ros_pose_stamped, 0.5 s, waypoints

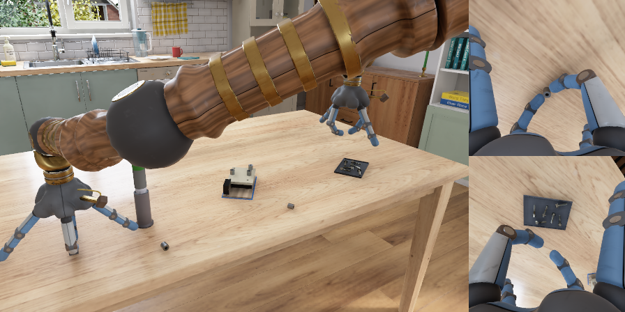R 570 -389 129, 0 0 -100, 38 92 0, 24, tips 0 -22 163, 144 0 159, 0 22 163, -144 0 160. L 782 517 5, 0 0 -100, -94 34 0, 21, tips 0 20 163, 144 0 160, 0 -21 163, -146 0 157. Base. Camera 19 726 524, 66 -65 -38, -70 -71 0
right_pose: {position: {x: 0.5702, y: -0.3892, z: 0.1293}, orientation: {x: -0.195, y: -0.981, z: 0.001, w: 0.001}}
right_gripper: {position: 0.0238}
right_thumb: {thumb_x: 0.0000, thumb_y: -0.0219, thumb_z: 0.1632}
right_index: {index_x: 0.1440, index_y: -0.0001, index_z: 0.1594}
right_middle: {middle_x: 0.0000, middle_y: 0.0215, middle_z: 0.1631}
right_ring: {ring_x: -0.1436, ring_y: -0.0001, ring_z: 0.1597}
left_pose: {position: {x: 0.7824, y: 0.5173, z: 0.0047}, orientation: {x: 0.576, y: -0.818, z: 0.000, w: 0.001}}
left_gripper: {position: 0.0210}
left_thumb: {thumb_x: 0.0000, thumb_y: 0.0201, thumb_z: 0.1629}
left_index: {index_x: 0.1435, index_y: 0.0001, index_z: 0.1598}
left_middle: {middle_x: 0.0000, middle_y: -0.0205, middle_z: 0.1630}
left_ring: {ring_x: -0.1463, ring_y: 0.0000, ring_z: 0.1572}
base: {forward: 0.0000, left: 0.0000, turn_left: 0.000}

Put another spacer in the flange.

right_pose: {position: {x: 0.5701, y: -0.3891, z: 0.1294}, orientation: {x: -0.195, y: -0.981, z: 0.000, w: 0.001}}
right_gripper: {position: 0.0234}
right_thumb: {thumb_x: 0.0000, thumb_y: -0.0211, thumb_z: 0.1634}
right_index: {index_x: 0.1459, index_y: -0.0001, index_z: 0.1577}
right_middle: {middle_x: 0.0000, middle_y: 0.0216, middle_z: 0.1633}
right_ring: {ring_x: -0.1464, ring_y: 0.0000, ring_z: 0.1571}
left_pose: {position: {x: 0.7826, y: 0.5173, z: 0.0048}, orientation: {x: 0.576, y: -0.818, z: 0.000, w: 0.001}}
left_gripper: {position: 0.0000}
left_thumb: {thumb_x: 0.0000, thumb_y: 0.0154, thumb_z: 0.1618}
left_index: {index_x: 0.1449, index_y: 0.0001, index_z: 0.1585}
left_middle: {middle_x: 0.0000, middle_y: -0.0149, middle_z: 0.1615}
left_ring: {ring_x: -0.1443, ring_y: 0.0000, ring_z: 0.1586}
base: {forward: -0.0001, left: 0.0000, turn_left: 0.000}
